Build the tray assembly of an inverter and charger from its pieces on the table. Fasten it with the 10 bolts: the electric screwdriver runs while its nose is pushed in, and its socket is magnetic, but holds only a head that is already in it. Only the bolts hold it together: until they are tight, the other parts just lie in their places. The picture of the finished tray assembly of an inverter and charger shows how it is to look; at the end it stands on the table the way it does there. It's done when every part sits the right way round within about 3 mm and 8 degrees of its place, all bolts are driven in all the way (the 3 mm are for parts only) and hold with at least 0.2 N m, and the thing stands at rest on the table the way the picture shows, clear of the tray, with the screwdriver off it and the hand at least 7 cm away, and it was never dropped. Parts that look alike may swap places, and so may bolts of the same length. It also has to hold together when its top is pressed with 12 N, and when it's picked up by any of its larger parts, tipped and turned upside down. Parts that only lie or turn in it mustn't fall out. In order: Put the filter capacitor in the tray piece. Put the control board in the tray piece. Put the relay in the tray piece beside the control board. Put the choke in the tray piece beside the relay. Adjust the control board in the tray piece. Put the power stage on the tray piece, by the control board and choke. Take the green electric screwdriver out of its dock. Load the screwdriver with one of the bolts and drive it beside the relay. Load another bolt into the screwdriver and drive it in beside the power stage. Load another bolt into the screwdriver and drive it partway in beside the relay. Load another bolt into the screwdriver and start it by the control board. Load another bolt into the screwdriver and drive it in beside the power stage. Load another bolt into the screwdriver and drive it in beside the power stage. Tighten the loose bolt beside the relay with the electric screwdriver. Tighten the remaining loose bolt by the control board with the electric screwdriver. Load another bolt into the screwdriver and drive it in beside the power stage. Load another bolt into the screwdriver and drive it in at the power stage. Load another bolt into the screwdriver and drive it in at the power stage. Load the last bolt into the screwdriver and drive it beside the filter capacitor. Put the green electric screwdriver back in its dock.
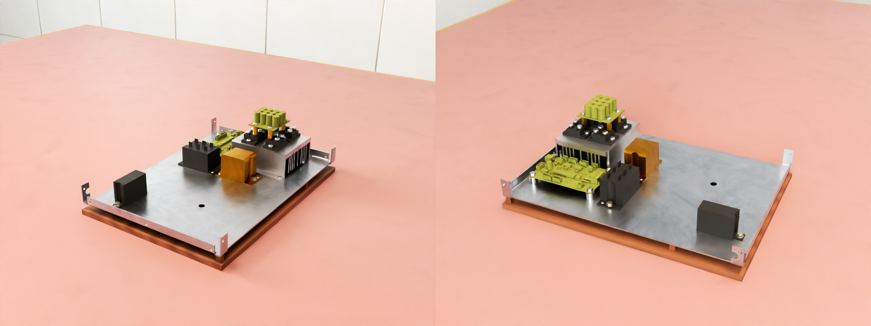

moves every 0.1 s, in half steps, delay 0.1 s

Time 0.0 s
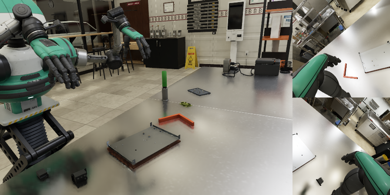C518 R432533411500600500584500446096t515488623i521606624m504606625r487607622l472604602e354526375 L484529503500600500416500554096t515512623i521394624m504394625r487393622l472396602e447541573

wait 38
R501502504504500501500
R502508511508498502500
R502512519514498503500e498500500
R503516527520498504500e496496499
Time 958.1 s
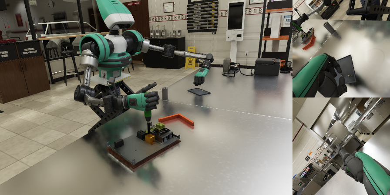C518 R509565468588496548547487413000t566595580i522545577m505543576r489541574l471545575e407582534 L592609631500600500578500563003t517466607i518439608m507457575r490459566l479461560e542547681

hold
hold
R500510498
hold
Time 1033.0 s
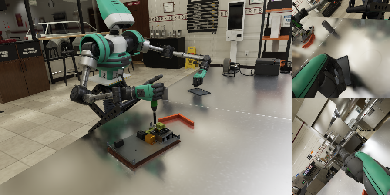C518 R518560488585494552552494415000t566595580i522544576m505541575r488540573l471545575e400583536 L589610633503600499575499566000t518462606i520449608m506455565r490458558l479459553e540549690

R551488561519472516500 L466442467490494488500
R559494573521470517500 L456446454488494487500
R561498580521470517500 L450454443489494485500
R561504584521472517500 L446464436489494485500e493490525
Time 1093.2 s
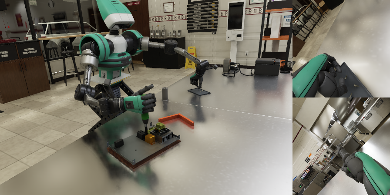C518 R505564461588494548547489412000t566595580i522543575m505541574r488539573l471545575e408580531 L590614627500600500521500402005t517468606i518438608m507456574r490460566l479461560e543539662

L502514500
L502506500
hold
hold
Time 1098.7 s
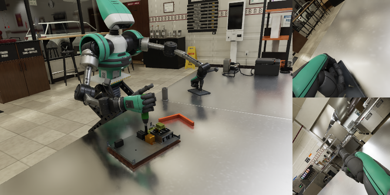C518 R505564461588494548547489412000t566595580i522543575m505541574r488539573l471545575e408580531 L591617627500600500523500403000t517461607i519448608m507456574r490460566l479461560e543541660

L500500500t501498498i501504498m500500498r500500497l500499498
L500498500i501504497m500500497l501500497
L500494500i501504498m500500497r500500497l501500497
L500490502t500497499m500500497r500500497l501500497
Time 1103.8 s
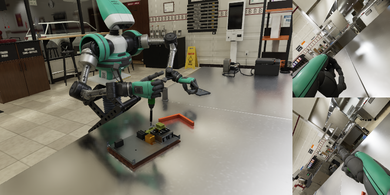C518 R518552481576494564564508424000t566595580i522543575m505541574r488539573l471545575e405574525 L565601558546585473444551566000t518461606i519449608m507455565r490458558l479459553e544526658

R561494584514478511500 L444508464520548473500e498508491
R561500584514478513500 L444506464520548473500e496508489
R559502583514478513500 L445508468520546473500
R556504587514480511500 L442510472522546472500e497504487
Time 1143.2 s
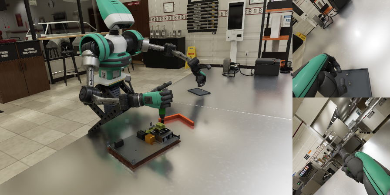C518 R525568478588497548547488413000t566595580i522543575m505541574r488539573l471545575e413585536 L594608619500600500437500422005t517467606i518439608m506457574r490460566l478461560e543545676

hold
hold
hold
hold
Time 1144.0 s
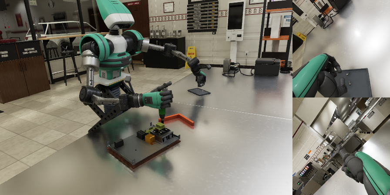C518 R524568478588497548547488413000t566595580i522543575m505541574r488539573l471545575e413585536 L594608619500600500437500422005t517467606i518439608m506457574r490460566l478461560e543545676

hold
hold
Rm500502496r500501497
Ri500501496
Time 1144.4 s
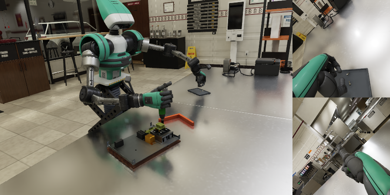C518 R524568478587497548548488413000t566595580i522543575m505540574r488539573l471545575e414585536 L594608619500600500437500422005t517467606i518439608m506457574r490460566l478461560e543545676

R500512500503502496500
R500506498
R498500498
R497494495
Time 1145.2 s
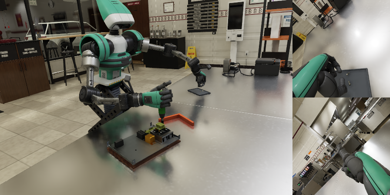C518 R524567477588496548547488412000t566595580i522542575m505540574r489539573l471545575e413585536 L594608618500600500437500422005t517467606i518439608m506457574r490460566l478461560e543545676

hold
hold
hold
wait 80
L500504498505500497500
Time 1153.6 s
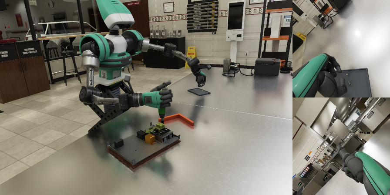C518 R524567477588496548547488412000t566595580i522542575m505540574r489539573l471545575e413585536 L594608618500600500437500422005t517467606i518439608m506457574r490460566l478461560e543545676

L504510493510500490500
L504518489517498485500
L503524486524498480500
L502524488522498482500
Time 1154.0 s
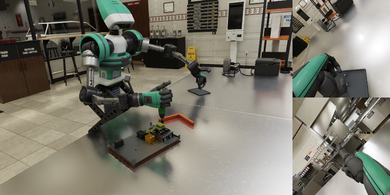C518 R524567477588496548547488412000t566595580i522542575m505540574r489539573l471545575e413585536 L595611617509599512439514422005t517467606i518439608m506457574r490460566l478461560e542547668

L502522490515498487500
L498520498508500491500
L493516503503500496500
L488508508
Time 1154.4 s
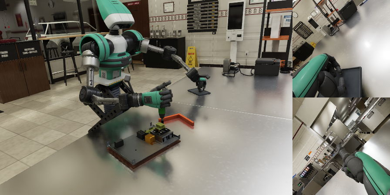C518 R524567477588496548547488412000t566595580i522542575m505540574r489539573l471545575e413585536 L595616617515597519440524423005t517467606i518439608m506457574r490460566l478461560e541549663

L484502511
L483500513
L487498516
L489494514
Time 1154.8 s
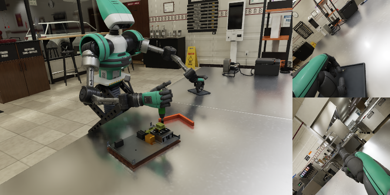C518 R524567477588496548547488412000t566595580i522542575m505540574r489539573l471545575e413585536 L591616619515597519440524424005t517467606i518439608m506457574r490460566l478461560e541550667

L492486511497500504500
L493480507490500510500
L493476507480500516500e508480540
L491476506476500518500i500501500
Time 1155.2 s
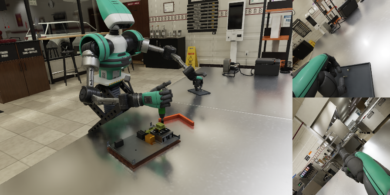C518 R524567477588496548547488412000t566595580i522542575m505540574r489539573l471545575e413585536 L589612621509599512439515422005t517467606i518439608m506457574r490460566l478461560e542548673

L491478506478500518500
L491486504485500513500
L496492501493500507500
L498498500
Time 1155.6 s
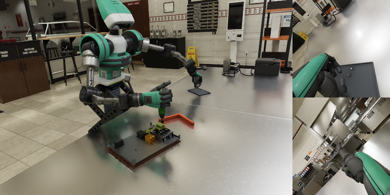C518 R524567477588496548547488412000t566595580i522542575m505540574r489539573l471545575e413585536 L588609621500600500438500421004t517467606i518439608m506457574r490460566l478461560e543546680

hold
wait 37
R500498500 L502502500
R500494500 L504506499
R500488500 L509512496500498500500
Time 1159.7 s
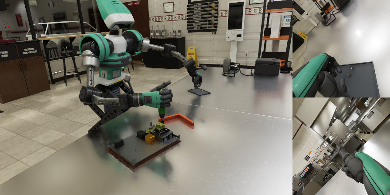C518 R524567477588496548547489412000t566595580i522542575m505540574r488539573l471545575e413585536 L588610621500600500439500421004t517467606i518439608m506457574r490460566l478461560e543546679

R498482500 L514520493500496500500
R498480500 L516524493500496500500
L511524496500496500500
R500496502 L505520497
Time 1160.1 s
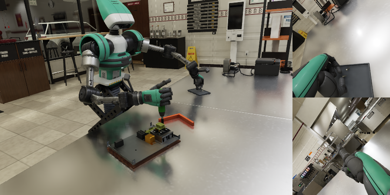C518 R524564477588495548547488412000t566595580i522542575m505540574r488539573l471545575e413584536 L591615619500600500441500419004t517467606i518439608m506457574r490460566l478461560e542548675

L502514498
L502508500
L500502502
hold
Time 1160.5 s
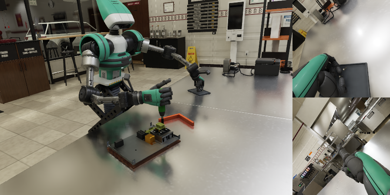C518 R524564477588495548547488412000t566595580i522542575m505540574r488539573l471545575e413584536 L591616619500600500441500419004t517467606i518439608m506457574r490460566l478461560e542549675

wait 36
L500500500
hold
L500502500
hold
L498502502
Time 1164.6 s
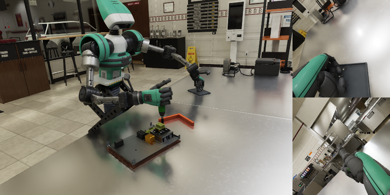C518 R524564477588495548547488412000t566595580i522542575m505540574r488539573l471545575e413584536 L591617619500600500441500419004t517467606i518439608m506457574r490460566l478461560e542549675

hold
L500502502
hold
L500498500
Lt500499500
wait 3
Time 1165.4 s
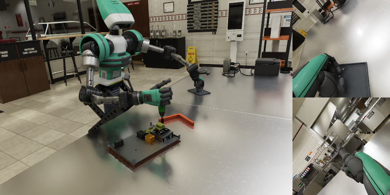C518 R524564477588495548547488412000t566595580i522542575m505540574r488539573l471545575e413584536 L591617619500600500441500419003t517467606i518440608m506457574r490460566l478461560e542549675

hold
L500500502
hold
Li500501500
L500500500t500496500i500505500
hold
Lt500496500i500505500
L498500500i500505500
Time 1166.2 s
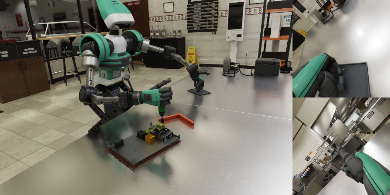C518 R524564477588495548547488412000t566595580i522542575m505540574r488539573l471545575e413584536 L591617619500600500441500419000t517463606i519444608m506457574r490460566l478461560e542549675

Li500505500
Lt500498500i500503500
Lt500496500
Li500501500
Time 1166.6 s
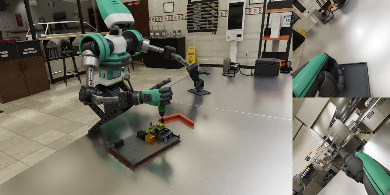C518 R524564477588495548547488412000t566595580i522542575m505540574r488539573l471545575e413584536 L591617619500600500441500419000t517460607i519448608m506457574r490460566l478461560e542549675

Lt500499499i500502499
L500500502t501498498i501504498m500500497r500500497l501500498
L500498502
L500496502t501497498i501505498m500500497r500500497l501500497
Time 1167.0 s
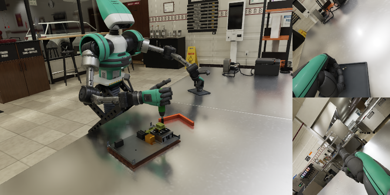C518 R524564477588495548547488412000t566595580i522542575m505540574r488539573l471545575e413584536 L591617619500600500441500419000t518461607i519448608m506457571r490460564l479460558e542549675

L500492500m500500497r500500497
L500490500m500500497r500500497l500500498
L500490502t500496498m500500497r500500497l500500498
Lm500500497r500499498l500500498
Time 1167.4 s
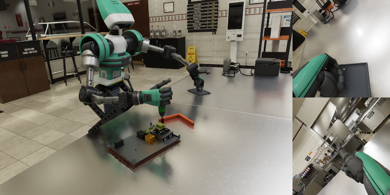C518 R524564477588495548547488412000t566595580i522542575m505540574r488539573l471545575e413584536 L591616619500600500441500419000t518461607i519449608m506456568r490460561l479460555e542549675

Lr500499498l500499498
L500500500m500499498
Lr500499499l500499499
hold
Lr500499499
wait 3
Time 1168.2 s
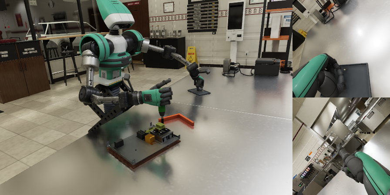C518 R524564477588495548547488412000t566595580i522542575m505540574r488539573l471545575e413584536 L591615619500600500441500419000t518461607i519449608m506455565r490458558l478459553e542549675

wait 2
R500492502 L498494500500502500500
R502486502 L498486500500504500500
R505478507502496502500 L495472497498512498500
R511472515505492505500 L489460492497522493500i501504497
R520468533510486510500 L479450482496536491500
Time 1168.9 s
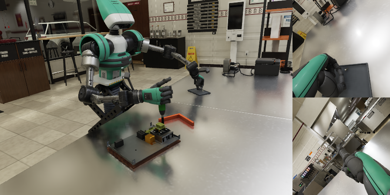C518 R525561479586495550549491414000t566595580i522542575m505540574r488539573l471545575e412582533 L590610618502600499434501425000t518461607i519449608m506455565r490458558l478459553e542547678

R530470553516478513500 L471446474496546489500
R539476571518474514500 L464450466495552485500
R543488582519470516500 L459458463497556485500e501478535
R545496591521470517500 L454468456497556483500
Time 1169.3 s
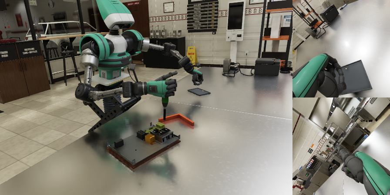C518 R532556493577495564564507424000t566595580i522542575m505540574r488539573l471545575e412577528 L583600611511599494412507453000t518461607i520449608m506455565r490458558l478459553e543543686

R543502590519472516500 L452474454499556484500
R543506592519474516500 L451480451500554482500
R543506590518474514500e530492492 L450480453502554480500e500490510
R543512590518472514500 L448484453502554480500
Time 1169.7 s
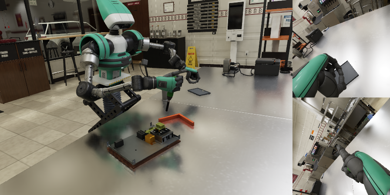C518 R541557513563493577576524440000t566595580i522542575m505540574r488539573l471545575e416576526 L574595601521597489402520491000t518461607i520449608m506455565r490458558l478459553e543541689

R543518588518472514500 L446486452504554480500
R543524588517474516500 L446490452504554478500
R543526590517474516500 L448494453506554479500e501494496
R540532584517474516500 L449496451507552477500
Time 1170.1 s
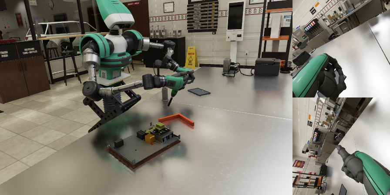C518 R548561529550488586582537457000t566595580i522542575m505540574r488539573l471545575e426576528 L565593592529594484409532525000t518461607i520449608m506455565r490458558l478459553e543540689

R534536576518476514500 L449496449509552477500
R521536559514482511500 L447500448511552476500
R506530542509486508500 L447500448511550474500e505494476
R495520524503492505500 L445504450511550474500
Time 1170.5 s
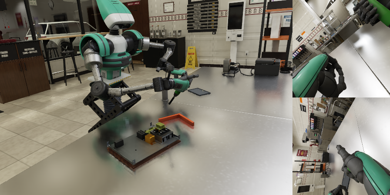C518 R553569545537481591584549476000t566595580i522542575m505540574r488539573l471545575e433578532 L553593579539589478435544562000t518461607i520449608m506455565r490458558l478459553e544539685

R491512514 L445506450513550474500
R492504509 L445510450516548473500e505492464
R497500504500500502500 L449510449516548473500
L451514451516548471500
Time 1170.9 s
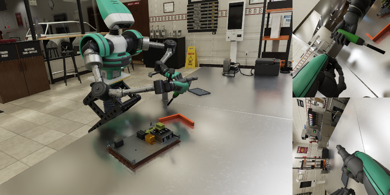C518 R552571547536480591584550478000t566595580i522542575m505540574r488539573l471545575e432579533 L543595568548584473470545584000t518461607i520449608m506455565r490458558l478459553e545538677

L450518453518546471500e502486451
L450522455519544469500
L450524455520544469500
L450530455522544470500e495480436
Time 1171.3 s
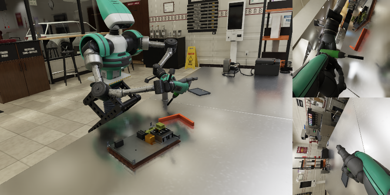C518 R552571547536480591584550478000t566595580i522542575m505540574r488539573l471545575e432579533 L533599558555577468508534594000t518461607i520449608m506455565r490458558l478459553e545535666

L452534456523542468500
L457544463523540468500
L464552468522538470500e481488435
L476554477520532473500
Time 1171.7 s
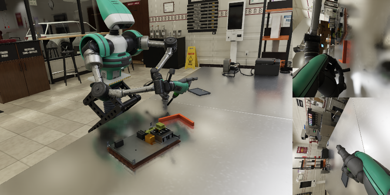C518 R552571547536480591584550478000t566595580i522542575m505540574r488539573l471545575e432579533 L525608549562569463541512591000t518461607i520449608m506455565r490458558l478459553e542532652

L483548484514524480500
L489536494509514487500
L496522497505506495500
hold
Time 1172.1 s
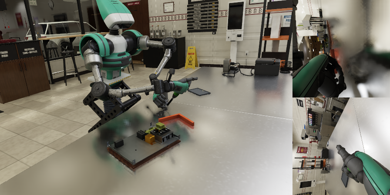C518 R552571547536480591584550478000t566595580i522542575m505540574r488539573l471545575e432579533 L522616547565565461552500586000t518461606i520449608m506455565r490458558l478459553e539533646

L500504500
L500504502500500500500
hold
hold
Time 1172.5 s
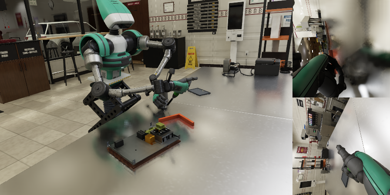C518 R552571547536480591584550478000t566595580i522542575m505540574r488539573l471545575e432579533 L522616547565565461552500585000t518461606i520449608m506455565r490458558l478459553e539533645

Lt501497499
hold
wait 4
R498500500
R496504499 L502502502
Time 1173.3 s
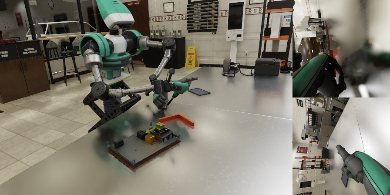C518 R552571547536480591584550478000t566595580i522542575m505540574r488539573l471545575e432579533 L522616547565565461552500585000t518461606i520449608m506455565r490458558l478459553e539533646

R496506499
R496506501
R495506503
R495506503
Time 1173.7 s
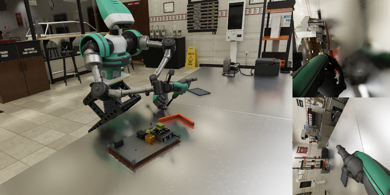C518 R551573547536480591584550478000t566595580i522542575m505540574r488539573l471545575e431579533 L522616547564565461552500585000t518461606i520449608m506455565r490458558l478459553e539533646

R495508503
R493508505
R493508507
R492508509
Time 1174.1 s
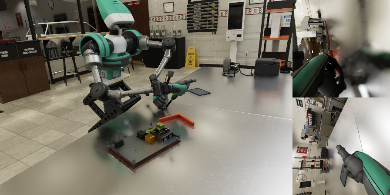C518 R550574547536480591584550478000t566595580i522542575m505540574r488539573l471545575e430580534 L522616547564565461552500585000t518461606i520449608m506455565r490458558l478459553e539533646

R494512511
R494514509
R493512507
hold
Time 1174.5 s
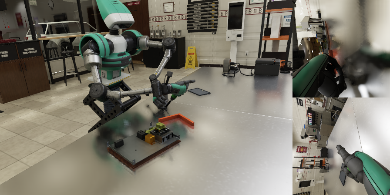C518 R549576549535481592584550478000t566595580i522542575m505540574r489539573l471545575e429581534 L522616547564565461552500585000t518461606i520449608m506455565r490458558l478459553e539533646

Lt499496498
R500508502
hold
R500508502
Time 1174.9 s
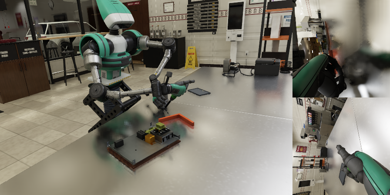C518 R549576549535482592584550478000t566595580i522542574m505540574r489539573l471545575e429581534 L522616547564566461552500585000t518461606i520449607m506455565r490458558l478459553e539533646

hold
R497506504 Lt500496498
hold
R497506504 Li500503499
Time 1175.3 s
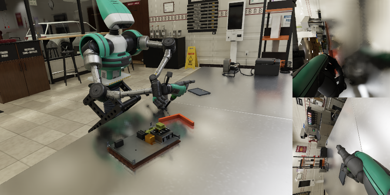C518 R549576549535482592584550478000t566595580i522542574m505540574r489539573l471545575e429581534 L522616547564566460552500585000t518461606i520449607m506455565r490458558l478459553e539533646

hold
R498506500
R501502496e499500496
R504496491
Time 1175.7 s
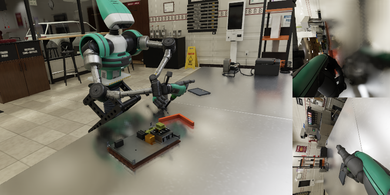C518 R549576549535482592584550478000t566595580i522542574m505540574r489539573l471545575e429580534 L522616547564566461552500585000t518461606i520449607m506455565r490458558l478459553e540533646

R504494489
R506492489
R508486491
R509482494
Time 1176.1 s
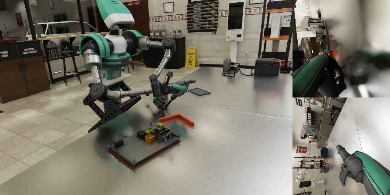C518 R550574547536480591584550478000t565595580i522542574m505540574r489539573l471545575e430580533 L523616547564565461552500585000t517461606i519449608m506455565r490458558l478459553e540533646

R511480494
R511482494
R507488495
hold
